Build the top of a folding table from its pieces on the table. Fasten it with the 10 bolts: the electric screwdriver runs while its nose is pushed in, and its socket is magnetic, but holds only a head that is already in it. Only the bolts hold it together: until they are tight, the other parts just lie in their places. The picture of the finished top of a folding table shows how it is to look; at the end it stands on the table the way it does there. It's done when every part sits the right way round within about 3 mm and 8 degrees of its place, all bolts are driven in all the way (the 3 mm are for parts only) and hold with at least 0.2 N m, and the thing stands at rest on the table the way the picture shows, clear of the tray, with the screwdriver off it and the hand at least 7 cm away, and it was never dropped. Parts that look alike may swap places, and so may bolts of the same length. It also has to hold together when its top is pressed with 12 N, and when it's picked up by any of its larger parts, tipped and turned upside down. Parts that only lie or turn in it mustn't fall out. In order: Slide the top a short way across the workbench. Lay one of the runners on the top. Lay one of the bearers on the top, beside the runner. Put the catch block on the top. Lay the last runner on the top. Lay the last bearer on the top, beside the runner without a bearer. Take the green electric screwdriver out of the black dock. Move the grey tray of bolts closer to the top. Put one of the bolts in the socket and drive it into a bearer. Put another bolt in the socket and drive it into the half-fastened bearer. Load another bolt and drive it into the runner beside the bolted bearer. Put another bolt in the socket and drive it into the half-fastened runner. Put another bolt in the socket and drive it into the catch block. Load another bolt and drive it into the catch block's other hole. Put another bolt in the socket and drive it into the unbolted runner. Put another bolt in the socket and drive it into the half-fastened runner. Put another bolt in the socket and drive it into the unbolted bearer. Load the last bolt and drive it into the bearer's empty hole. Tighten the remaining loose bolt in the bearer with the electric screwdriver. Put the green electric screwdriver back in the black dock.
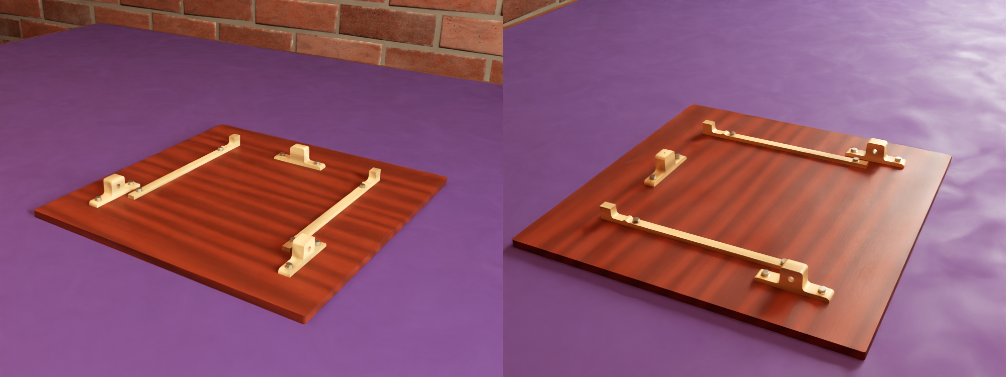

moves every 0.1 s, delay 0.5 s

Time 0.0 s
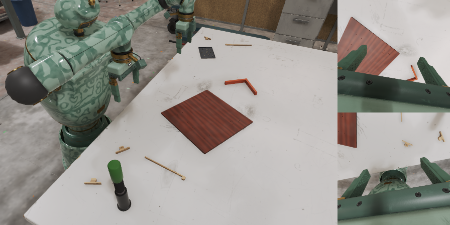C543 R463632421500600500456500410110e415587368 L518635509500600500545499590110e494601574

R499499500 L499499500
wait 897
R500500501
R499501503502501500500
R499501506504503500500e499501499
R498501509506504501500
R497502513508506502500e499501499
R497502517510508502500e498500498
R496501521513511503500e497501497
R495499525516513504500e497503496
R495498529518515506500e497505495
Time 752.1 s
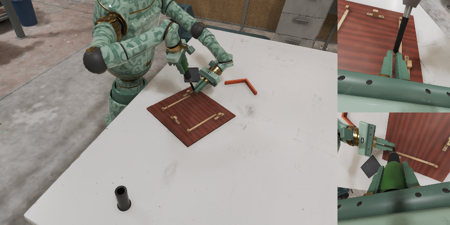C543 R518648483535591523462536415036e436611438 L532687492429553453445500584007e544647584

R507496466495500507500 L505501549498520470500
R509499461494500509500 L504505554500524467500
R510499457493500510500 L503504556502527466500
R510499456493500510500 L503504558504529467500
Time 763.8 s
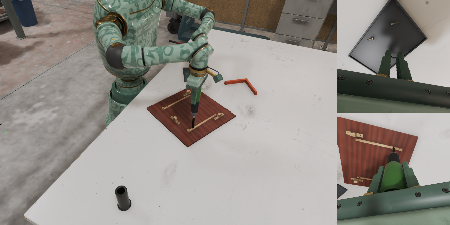C543 R527656437500600501456500410036e455609442 L540697550499600500587501549013e559638619

L499503501500519500500
L499505501500511500500
L500505500
L500504500499501500500
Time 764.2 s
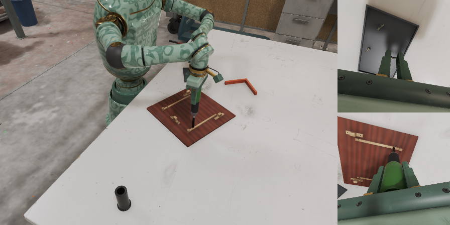C543 R527656437500600500456500410036e455608442 L540697550500600500600500509013e559641620

hold
L499500501500501500514
L499500501500500500507
hold
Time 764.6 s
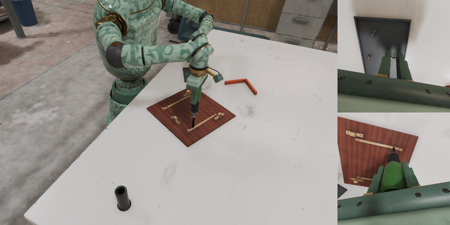C543 R527656437500600500456500410036e455608442 L540698550499600501599501484013e558644620

L500498501500500500500
L500496501500500500500
L500494500500493500500
L500492499500485500488
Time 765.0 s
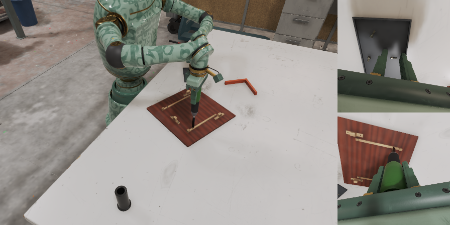C543 R527656437500600500456501410036e455608442 L540699550499600500599501483023e558645620

L500492499500473500500
L500494499501462500500
L501496499501455500500e502490498
L502496499500453500500
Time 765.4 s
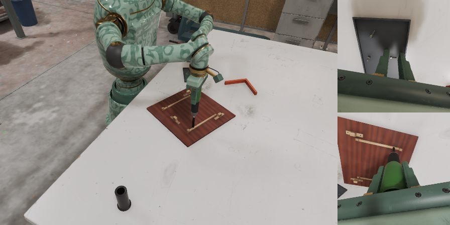C543 R527656437500600501456500410036e455608442 L540698550499600500599501485020e558644621

L502496499500453500500
L502497500500452500500
L501496499500454500500
L501496499500458500500e502492498
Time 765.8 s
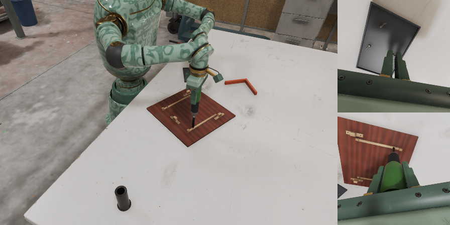C543 R527656437500600500456500410036e455608442 L540696550500600500595500530006e559640620

L500497499500468500500
L500498500500479500500
L500499500500490500500
hold
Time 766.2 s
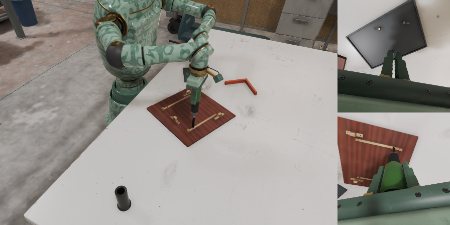C543 R527656437500600501456500410036e455608442 L541695549500600500553500585006e560635619

L499499501
L499499501500500500500
hold
hold
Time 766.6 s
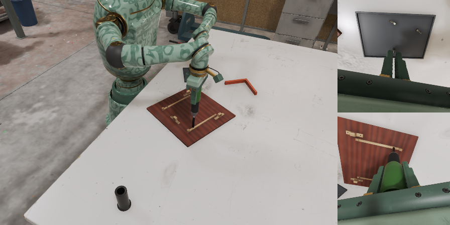C543 R527656437500600501456500410036e455608442 L541694549500600500514500599006e561632618

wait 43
L500499500500500499500
L500499500499499496500
L501499500499498493500
L503498500499496490500
L503497500499496489500
L502498500499497490500
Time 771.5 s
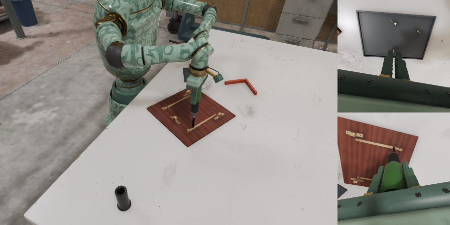C543 R527656437500600501456500410036e455608442 L541694549500600500514500599006e561631618

L501498500499498492500
hold
hold
hold
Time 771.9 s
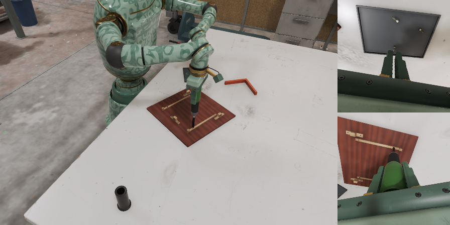C543 R527656437500600501456500410036e455608442 L543693549511599499509500600006e561630617

hold
hold
hold
hold
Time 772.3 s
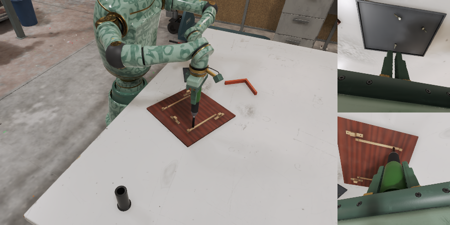C543 R527656437500600501456500410036e455608442 L543693548520598499507500600006e561628615

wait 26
L500500501
L500502501
L500504501
L499507501
L499509501
L500509500
L500508500
L500505500
L500502500500499500500
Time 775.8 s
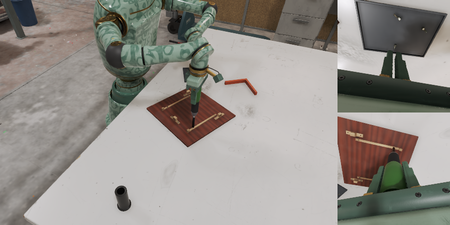C543 R527656437500600501456500410036e455608442 L543694549520598499507500600006e561629615

hold
L499499501
hold
L499499501500500499504
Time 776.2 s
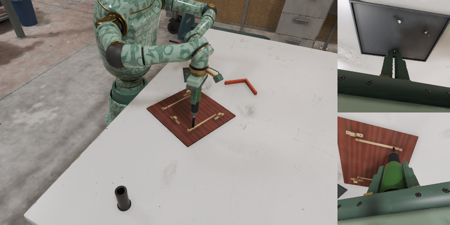C543 R527656437500600501456500410036e455608442 L543698548520598499507500600006e561632615

L499499500500500499504
L500499500500500500497
hold
L499500501
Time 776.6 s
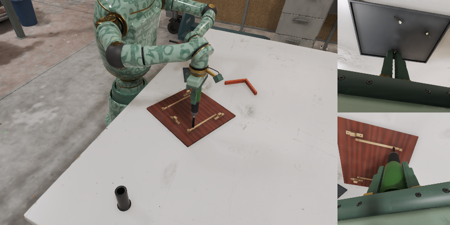C543 R527656437500600501456500410036e455608442 L543699549520598499506500600006e560632615

L497500501
L496499500
L496499500
L496499501500500502505
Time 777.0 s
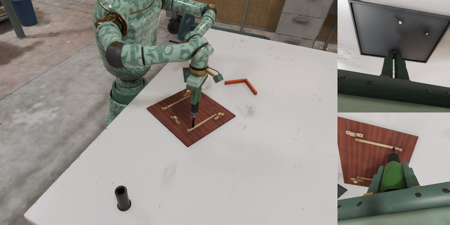C543 R527656437500600501456501410036e455608442 L543699548520598499506500600003e560632614

L498500501500500506500
L499500501500500510500
L499501501500500514500
L500501500500500513500
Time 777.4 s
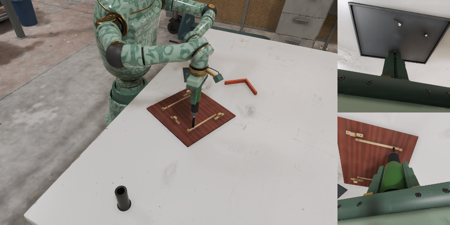C543 R527656437500600501456500410036e455608442 L542699548520598499506500600003e560632614

L500502500501500508500
hold
hold
hold
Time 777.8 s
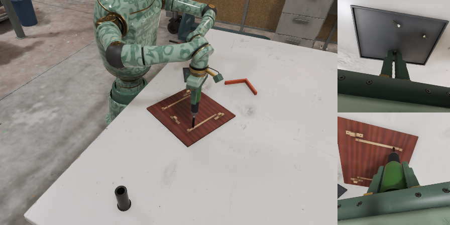C543 R527656437500600501456500410036e455608442 L541699549510600499506500600007e561633616

L499501501500500500503
L499501501500500500503
L499501501500500500490
hold
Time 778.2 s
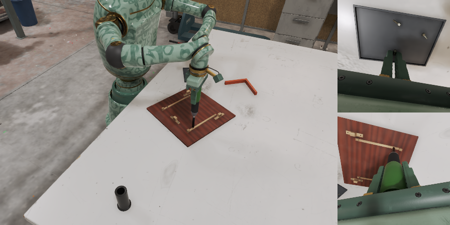C543 R527656437500600500456500410036e455608442 L542699549499600500506500600007e560634618

hold
hold
hold
hold
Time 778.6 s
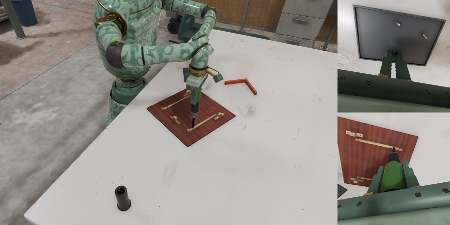C543 R527656437500600500456500410036e455608442 L542699549500600500506500600007e560634618

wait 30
L499500501
R499499500 L499499501
R499501500 L499494501500501500500
R500503501 L500488500500502500500
R500503501 L500482498499501500500
R500505501 L499478494498499502500e501491499
R499505500 L498478485496495505500
L497481474493490508500
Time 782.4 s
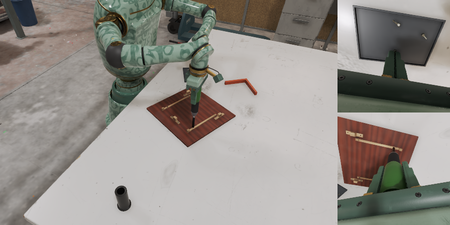C543 R527656437500600500456500410036e455608442 L542699549499600500506500600002e560634618

L495487463491484512500
R500503500 L493494452489478516500
L493498446488474519500
L493500443488472522500
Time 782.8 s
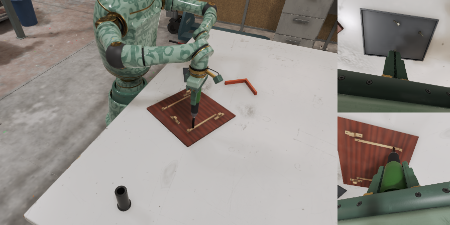C543 R527657437500600500456500410036e455608442 L541692548498600499507501600002e561630618

L493500443489472524500
L493501444491474525500
L493503448493477523500
L493507456494481520500
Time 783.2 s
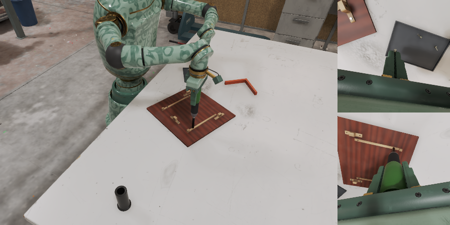C543 R527657437500600500456500410036e455608442 L539687533483597485484512598002e560632612

L493511467496487515500
L494515477497492510500
L495516486498495505500
L496516492
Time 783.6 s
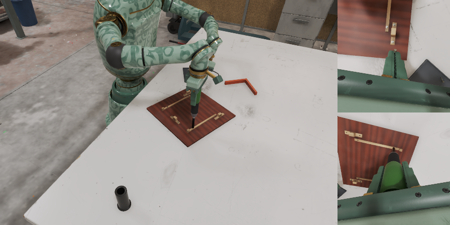C543 R527657437500600500456500410036e455609442 L536687509462584462443512581002e555641602

L497513496
L498509498
L499506500
hold
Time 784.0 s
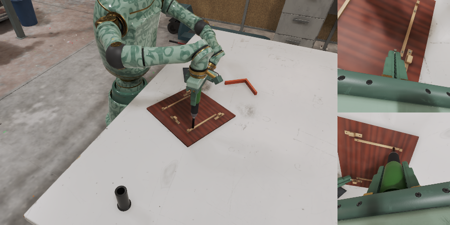C543 R527657437500600500456500410036e455609442 L533691494452571449427500568002e549648594

L500504501
hold
hold
hold
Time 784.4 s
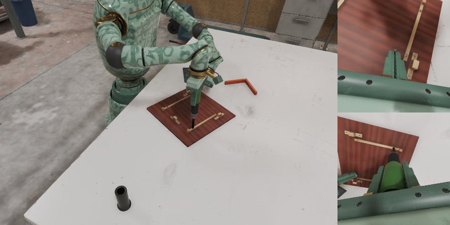C543 R527658437500600500456500410036e455609442 L532696491452570447425500566002e546651592

hold
hold
hold
hold
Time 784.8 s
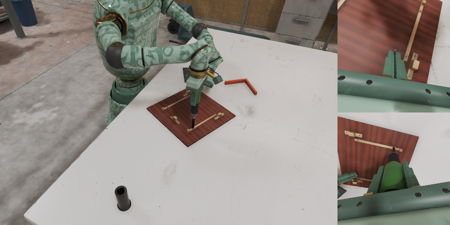C543 R527658437500600500456500410036e455609442 L532696491452570446425500566002e546652592

hold
hold
hold
hold
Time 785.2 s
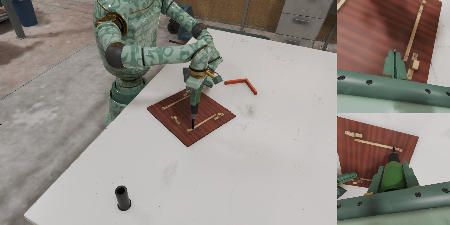C543 R527658437500600500456500410036e455609442 L532696491452570446425500566002e546652592

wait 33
R500503500
R500504500
R500505500
hold
hold
hold
hold
hold
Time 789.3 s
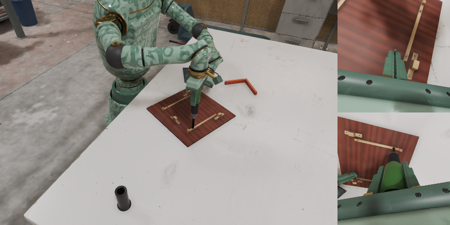C543 R527658437500600500456500410036e455609442 L532696491452570446425500566002e546652592

hold
R499504500
hold
hold
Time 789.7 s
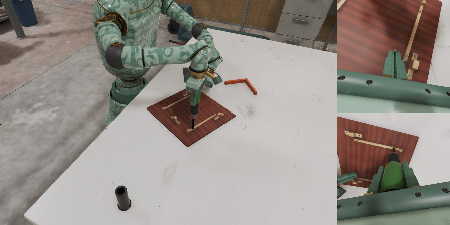C543 R527658437500600500456500410036e455609442 L532696491452570446425500566002e546652592

hold
R500504500
hold
hold
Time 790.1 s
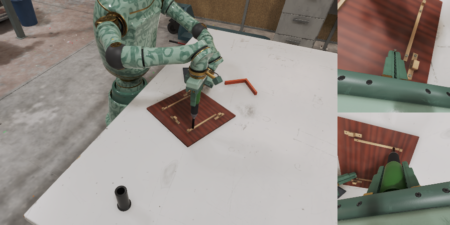C543 R527658437500600500456500410036e455609442 L532696491452570446425500566002e546652592

hold
R500504500
hold
hold
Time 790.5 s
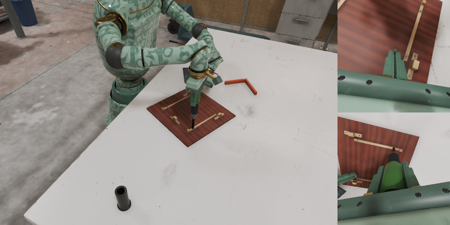C543 R527658437500600500456500410036e455609442 L532696491452570446425500566002e546652592

hold
R499504500
hold
hold
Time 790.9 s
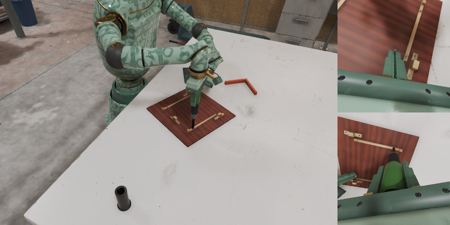C543 R527658437500600500456500410036e455609442 L532696491452570446425500566002e546652592

R500504500
hold
hold
hold
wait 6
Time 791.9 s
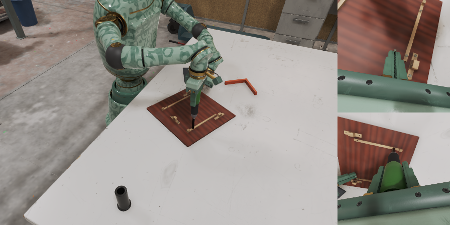C543 R527659437500600500456500410036e455609442 L532696491452570446425500566002e546652592

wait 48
R500502500
R499500500
R499497501
R499492501
R499485503
R498478508502500499500
R496477514503500497500 L500502501500500500500
R494478522505500495500 L500500501499500501500
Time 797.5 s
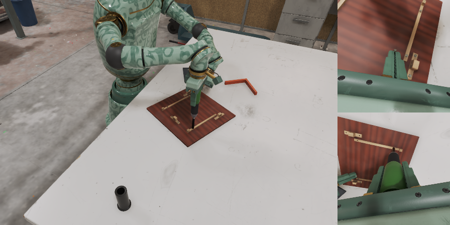C543 R527658437500600500456500410036e455609442 L532696491452570446425500566002e546652592

R492479532509500493500 L500496501498500502500
R490480542512500491500 L500491501496500503500
R487482549513500489500 L499487501494500505500
R487485550513500488500 L500487501494500506500
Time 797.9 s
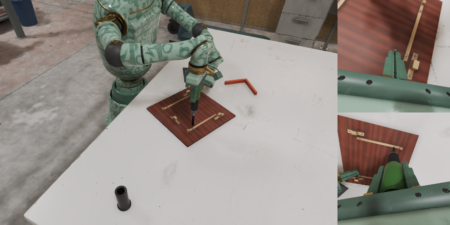C543 R526653439501600501456502410036e454606442 L532696491452570446425500566002e546652592

R487489547513500489500 L500486501494500506500
R490495539511500492500 L500487501494500505500
R493497529508500494500 L500489501495500504500
R497498519505499496500 L501492501496500503500
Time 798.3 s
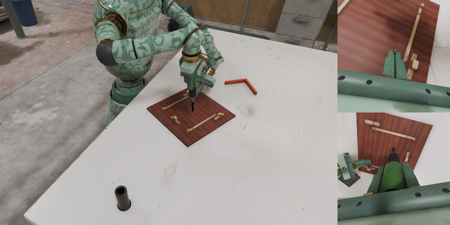C543 R523645451511599513456516411036e446605440 L532695491450566444425500566002e546653593

R499500510503500498500 L500495500
R500501505 L499498500499500501500
hold
hold
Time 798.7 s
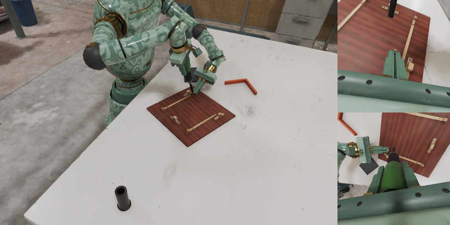C543 R518641470526592529460537416036e436607438 L532689492445557439425499566002e546655596

hold
hold
hold
hold
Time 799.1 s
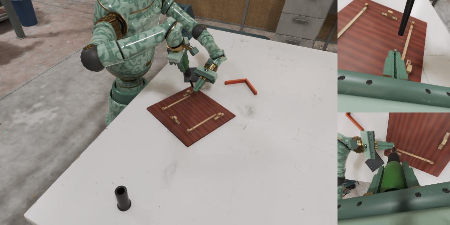C543 R518641475529590533462543418036e434609438 L533687491444553437425500566002e546655597

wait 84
R500499501
R501502502
R502506503
R503511504
R503513505
R503511505
R502508504 L500498501
R501506503
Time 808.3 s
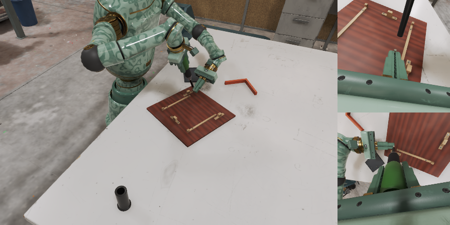C543 R518642476529590533462543418036e434609438 L532687492443553437425499566002e546655597

R501505503
R501505503
R500504502
R500503502
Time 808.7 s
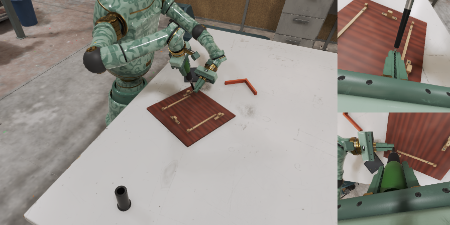C543 R520647477529590533462543418036e436611438 L532687491443553437425499566002e546655597

hold
hold
R499500501
R498497500
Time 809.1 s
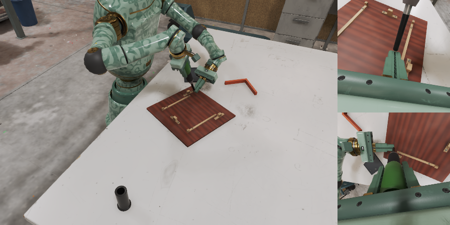C543 R521649478530589534462543418036e436612438 L533687492444554437425499566002e546655597

R498496500
R499497500
hold
hold
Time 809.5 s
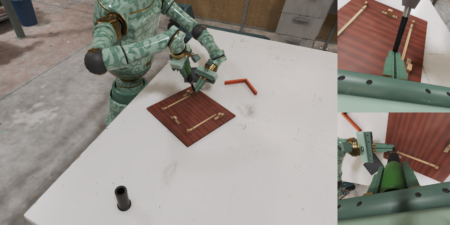C543 R521650478530589533462543418036e436612438 L533687492444554437425499566001e546655597

hold
hold
hold
hold
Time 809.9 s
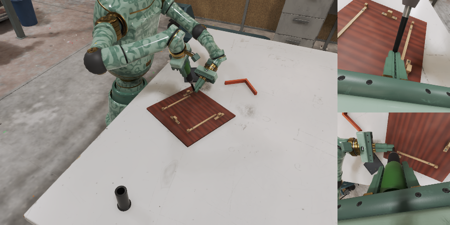C543 R520649478530590533462543418036e436612438 L533687492444553437425500566001e546655597

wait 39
L499500500500500500514
L499500500500500500508
hold
hold
L500499501
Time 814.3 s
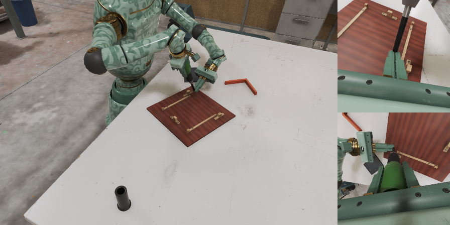C543 R520649478530590533462543418036e436612438 L533687492444553437425499566001e546655597

hold
hold
R499498500 L500498501
R499496499 L502496503
